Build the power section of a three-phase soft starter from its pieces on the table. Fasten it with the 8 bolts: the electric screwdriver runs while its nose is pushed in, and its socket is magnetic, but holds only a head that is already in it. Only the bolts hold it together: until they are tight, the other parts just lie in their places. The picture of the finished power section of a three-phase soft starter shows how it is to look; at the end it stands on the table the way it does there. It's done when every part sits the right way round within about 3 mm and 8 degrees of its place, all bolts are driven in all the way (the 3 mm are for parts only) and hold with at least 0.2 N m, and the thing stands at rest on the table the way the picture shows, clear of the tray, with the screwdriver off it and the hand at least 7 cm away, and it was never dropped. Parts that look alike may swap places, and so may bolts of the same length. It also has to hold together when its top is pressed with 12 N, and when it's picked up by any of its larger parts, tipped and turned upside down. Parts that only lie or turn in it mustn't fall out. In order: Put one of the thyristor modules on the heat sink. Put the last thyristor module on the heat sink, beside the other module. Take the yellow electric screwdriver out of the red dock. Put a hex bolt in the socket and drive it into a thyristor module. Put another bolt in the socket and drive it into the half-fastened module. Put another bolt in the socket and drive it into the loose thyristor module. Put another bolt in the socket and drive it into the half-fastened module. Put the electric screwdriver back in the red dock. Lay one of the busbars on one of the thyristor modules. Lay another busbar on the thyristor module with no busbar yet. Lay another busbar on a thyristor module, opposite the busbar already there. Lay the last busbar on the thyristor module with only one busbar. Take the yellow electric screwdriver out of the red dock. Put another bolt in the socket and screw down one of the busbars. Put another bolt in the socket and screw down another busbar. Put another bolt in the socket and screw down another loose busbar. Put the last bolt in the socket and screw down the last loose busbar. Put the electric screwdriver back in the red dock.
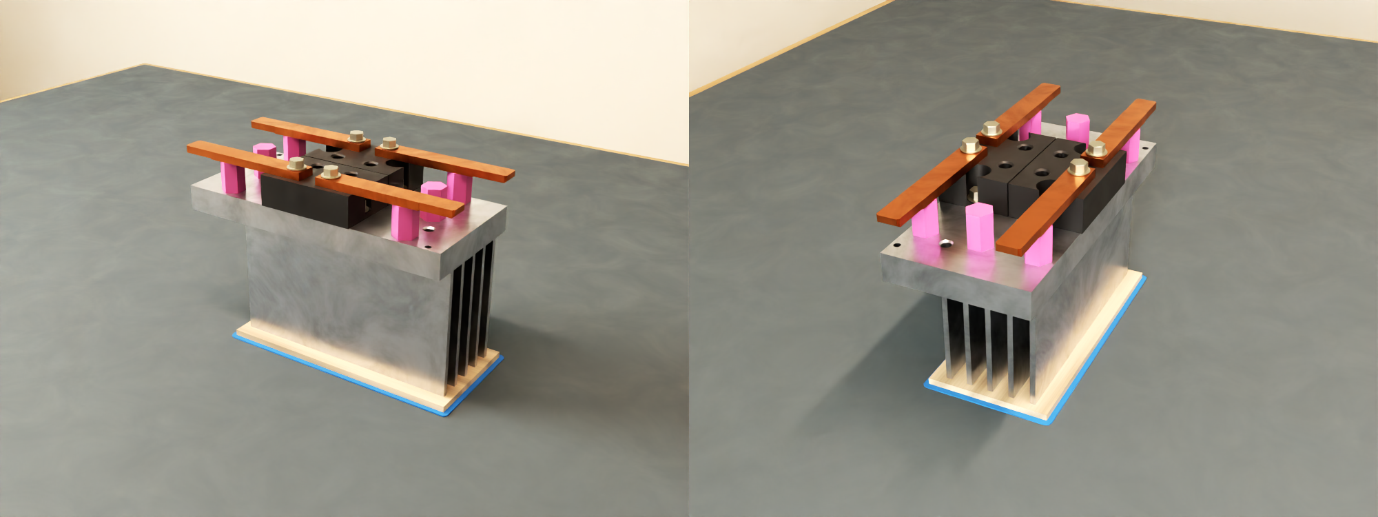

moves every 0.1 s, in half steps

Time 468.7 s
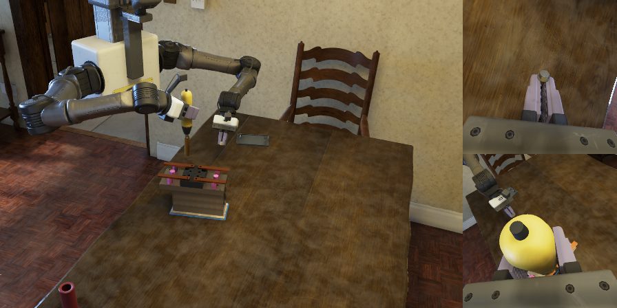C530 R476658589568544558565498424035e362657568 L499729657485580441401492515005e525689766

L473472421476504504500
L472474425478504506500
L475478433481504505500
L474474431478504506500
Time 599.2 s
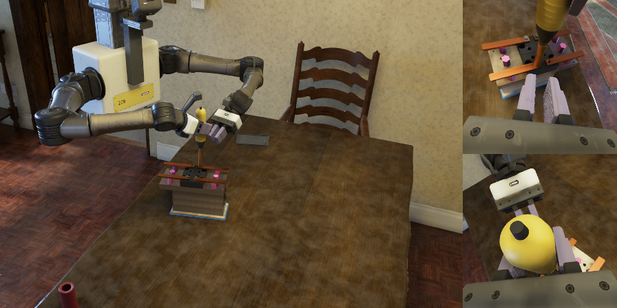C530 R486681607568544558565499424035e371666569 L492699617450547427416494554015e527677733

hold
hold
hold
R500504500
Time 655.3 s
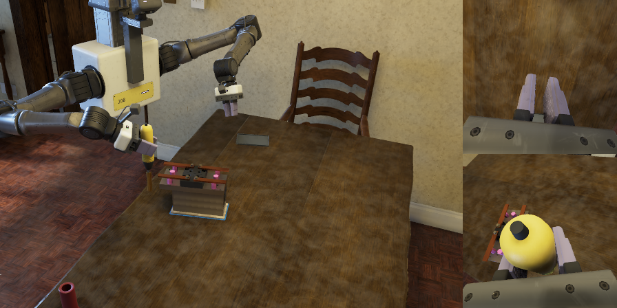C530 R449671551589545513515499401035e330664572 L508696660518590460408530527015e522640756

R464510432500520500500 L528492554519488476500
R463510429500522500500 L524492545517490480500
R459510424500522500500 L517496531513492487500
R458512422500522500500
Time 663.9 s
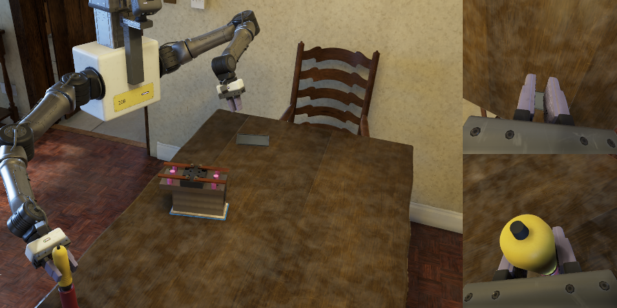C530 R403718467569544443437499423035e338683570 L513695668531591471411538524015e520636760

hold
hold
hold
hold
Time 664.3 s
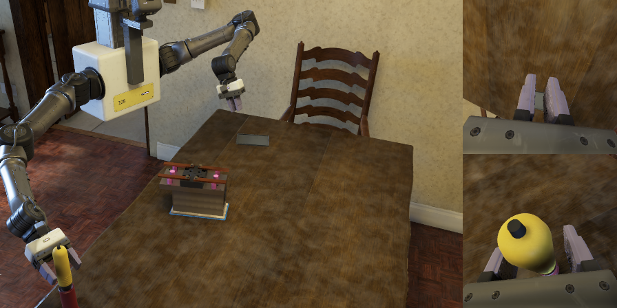C530 R402718467569545443437498423060e338683570 L513695668531591471411538524015e520636760

hold
R499500502
R489492510
R476484521
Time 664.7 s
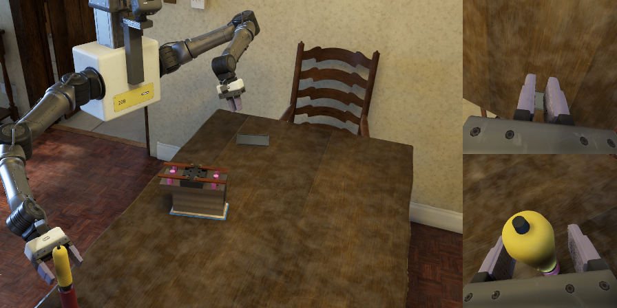C530 R401716469569544443437498423070e337682570 L513695668531591471411538524015e520636760

R459474529
R452470537
R449466542
R453464547502500501500
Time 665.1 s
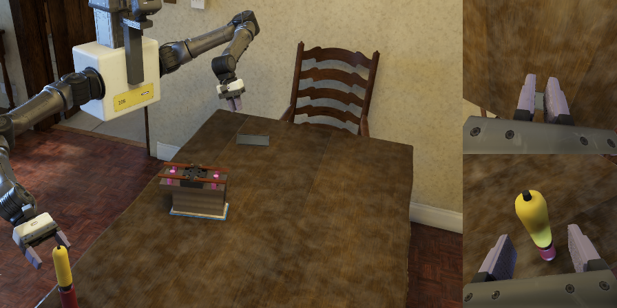C530 R392710476569545442436498423070e322678575 L513695668531591471411538524015e520637760

R467468555510500503500
R488472563519502507500
R522484572531506511500
R551498579539510516500
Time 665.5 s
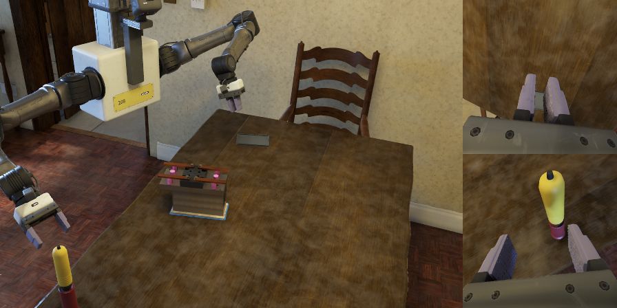C530 R391706490564557448434506425070e311675580 L513695668531591471411538524015e520637760

R564504576541510517500
R562504567539510516500
R556502559535508516500
R550502556531506514500e535480484
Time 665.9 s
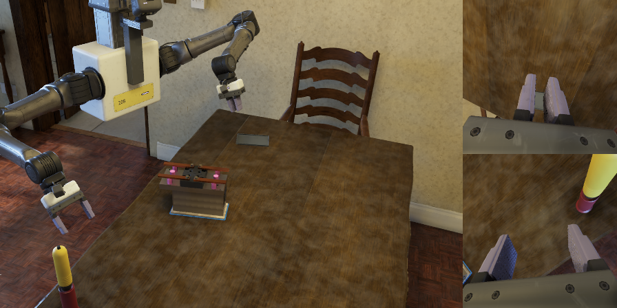C530 R403708503553575461428516433070e316673578 L513695668531591471411538524015e520636760

R551502559531506514500
R555502563534508513500
R553502560534508513500
R548502557532506512500
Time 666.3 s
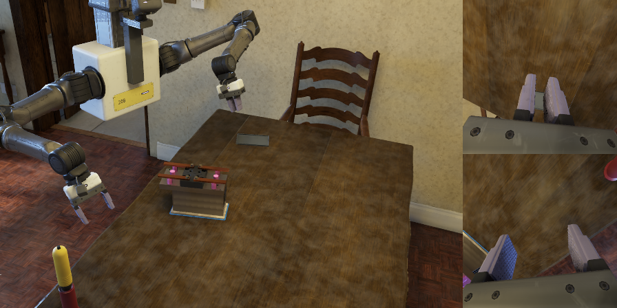C530 R413709514545586475423523441070e324669574 L513695668531591472411538524015e520636760

R549500558531508514500
R555500563535508516500e559478484
R554500562534508513500
R547500554531506511500
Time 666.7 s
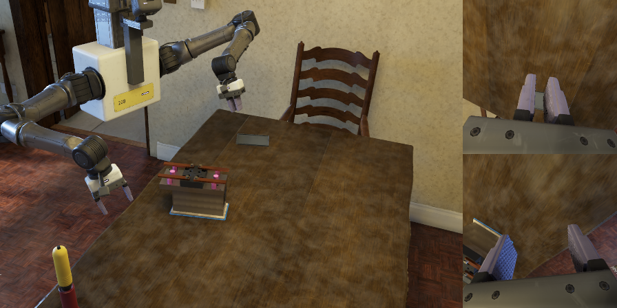C530 R424710527534594496417529453070e335666571 L513695668531591471411538524015e520637760

R548500557532508512500
R556498566536508514500
R554498565533508515500
R548498557530506513500
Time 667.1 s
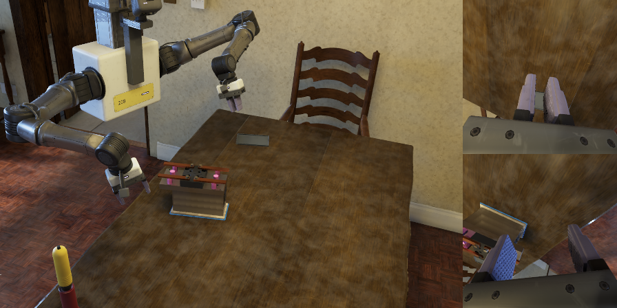C530 R433710539526595514412530463070e347664569 L513695668531591471411538524015e520636760

R548498557531508514500e559490495
R554498562536508514500
R554496562534508513500
R547498558531506511500
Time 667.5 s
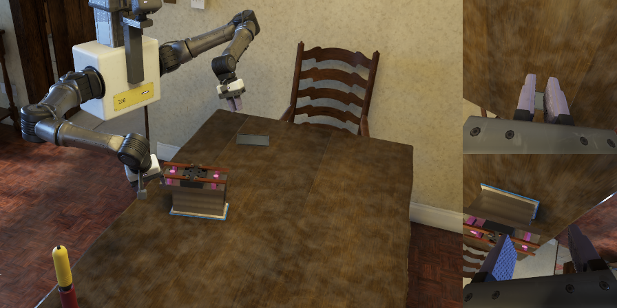C530 R444710553518591537407528476070e360663568 L513695668531591472411538524015e520636760

R547496558531508511500
R552496561534508513500
R554496562533508515500
R551494559531508514500
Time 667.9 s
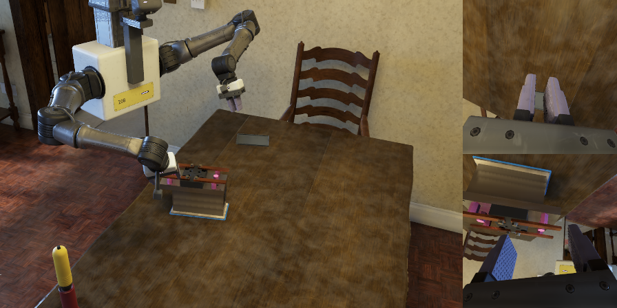C530 R454710566512582556403523488070e371665569 L513695668531591472411538524015e520636760

R550494556532508512500e557508511
R552494557532508512500
R560492566536508514500
R568490573541510517500
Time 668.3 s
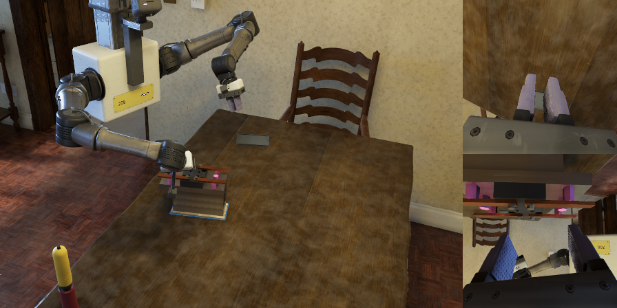C530 R465708580508567574401515498070e384668571 L513695668531591471411538524015e520637760

R561496569537508515500
R547504558526506511500
R527510544516504505500
R516516535510504503500
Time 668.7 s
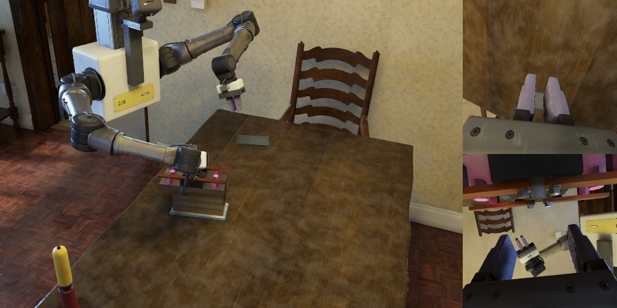C530 R474709592507553584400507504070e393673574 L513695668531591471411538524015e520637760

R509520531
R508522530
R505524526
R503522523
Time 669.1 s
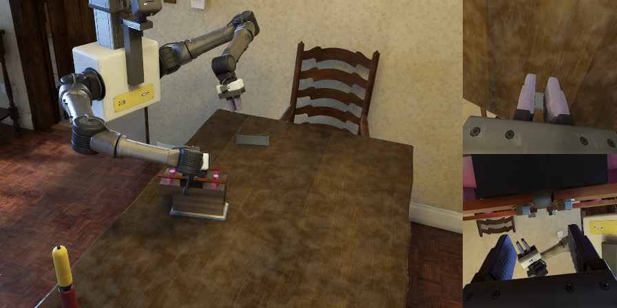C530 R475714598508553585400507505070e394675574 L513695668531591471411538524015e520637760

R501514514
hold
hold
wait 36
R499496497
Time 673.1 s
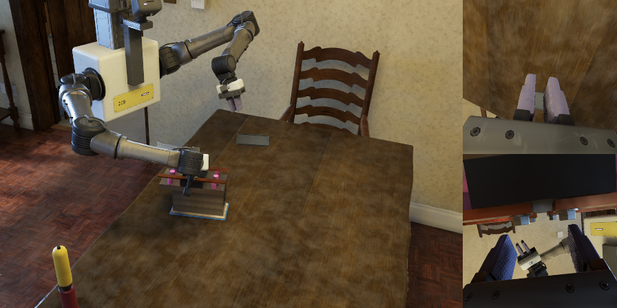C530 R475715599508553585400507505070e394676574 L513695668531591471411538524015e520637760

R498484487
R497470475
R492458463
R486456457497498498500
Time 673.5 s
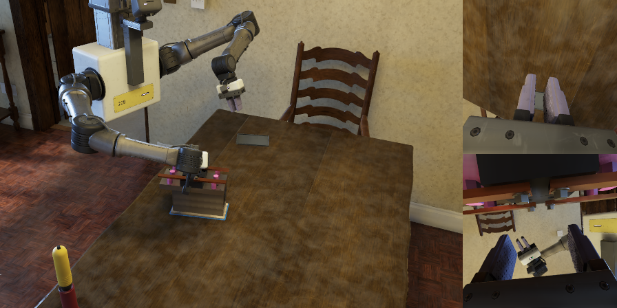C530 R475711595508553585400507505070e393674574 L513695668531591471411538524015e520637760

R473462456489496496500
R460472458481494493500
R447486464474492494500e448462485
R441496470470492491500
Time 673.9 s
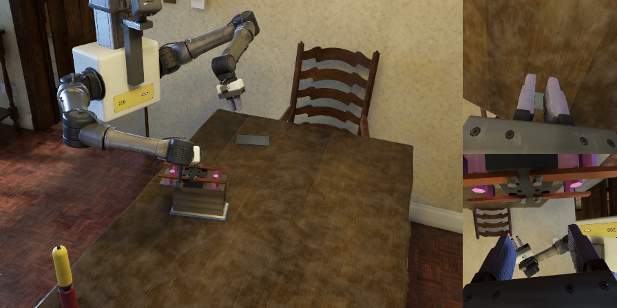C530 R467704585507562578401511500070e387668572 L513695668531591471411538524015e520636760

R442500472470492491500
R442502472470492491500
R442498472468492490500
R441498470468490490500
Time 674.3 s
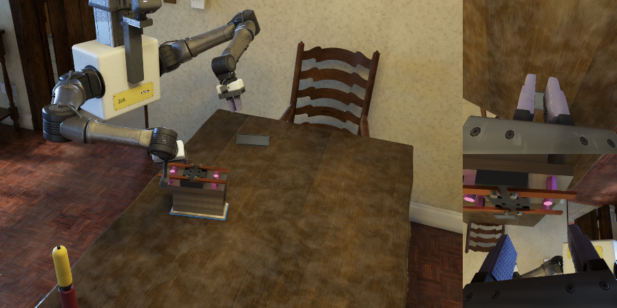C530 R455704579508577563402517491070e373663569 L513695668531591471411538524015e520636760

R441498470468490490500
R445498472468492490500
R445498474470492491500
R445498474470492491500
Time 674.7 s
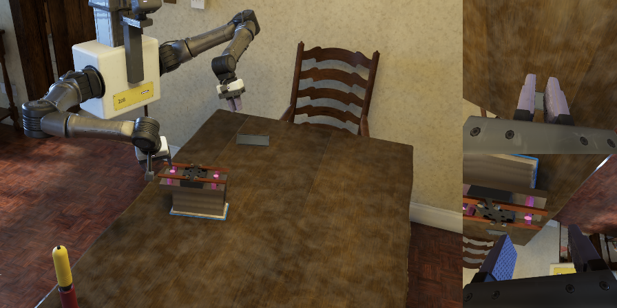C530 R444703572510589545404520481070e360660568 L513695668531591471411538524015e520636760

R445498472469492489500
R441496470468492490500
R440496469470490491500
R443496471470492491500
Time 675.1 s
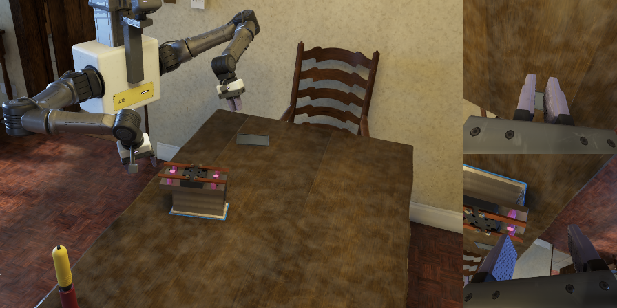C530 R434702567514595528406522472070e346659569 L513695668531591471411538524015e520636760

R445496472470492491500
R445496472470492491500
R441496470468492490500
R440496471467492489500
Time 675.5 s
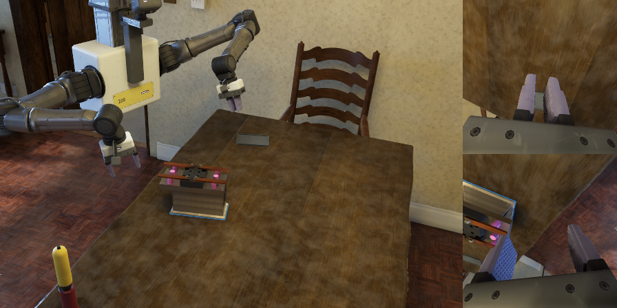C530 R422701560519598508410521462070e332662572 L513695668531591471411538524015e520636760

R444494473468490490500
R448494474470492491500
R442494468468492490500
R438494467467490489500
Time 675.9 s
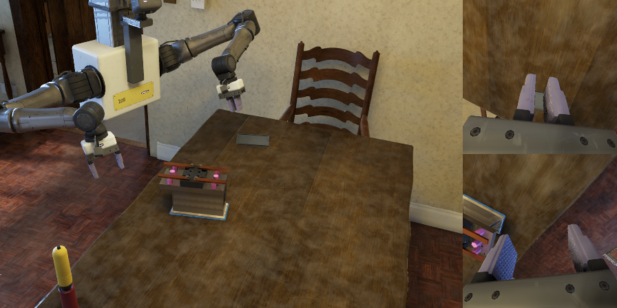C530 R410699553528595484414517451070e318666577 L513695668531591471411538524015e520636760

R446496473472492492500
R465496481480494495500
R485496491489498496500
hold
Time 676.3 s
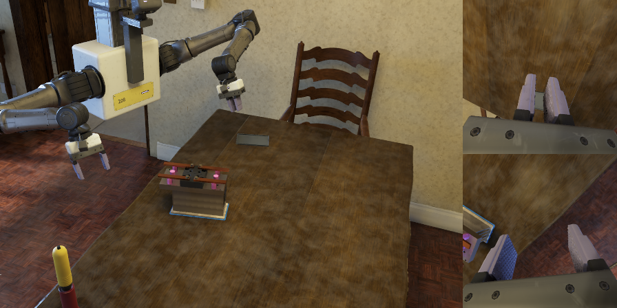C530 R402697549533590471418512445070e308670582 L513695668531591471411538524015e520636760

R500500500500500500500
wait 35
L500500500500500500540
L500500500500500500540
L500500500500500500540
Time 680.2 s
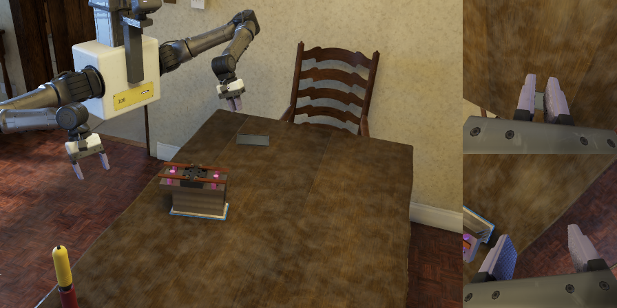C530 R402697549533590471418512445070e308670582 L513695668531591471411538524015e520636760

L500500500500500500540
L500500500500500500540
L500500500500500500540
L500500500500500500539
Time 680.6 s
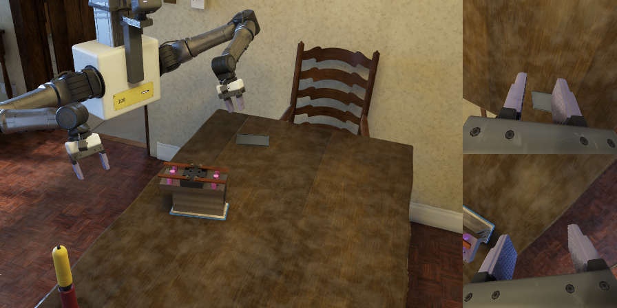C530 R402697549533590471418512445070e308670582 L513695668531591471411538524040e520636760

hold
hold
hold
hold
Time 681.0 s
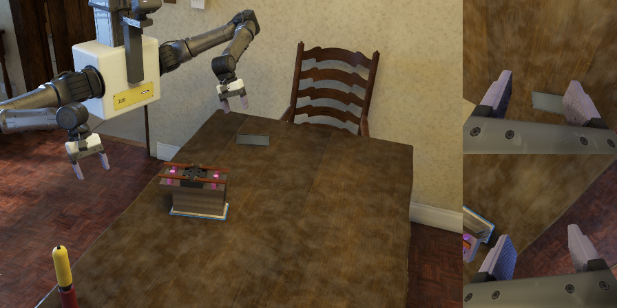C530 R402697549533590471418512445070e308670582 L513695668531591471411538524070e520636760

hold
hold
hold
hold
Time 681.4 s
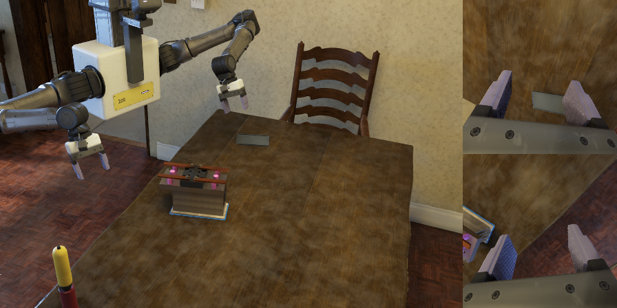C530 R402697549533590471418512445070e308670582 L513695668531591471411538524070e520636760

hold
hold
hold
hold
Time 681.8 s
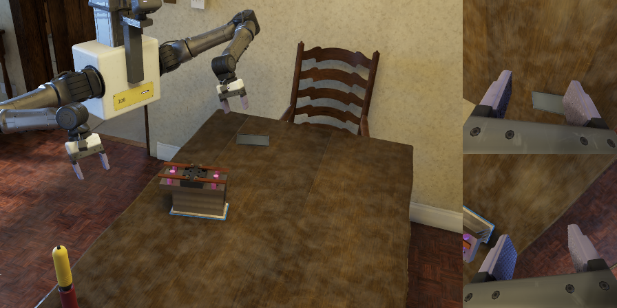C530 R402697549533590471418512445070e308670582 L513695668531591471411538524070e520636760

done
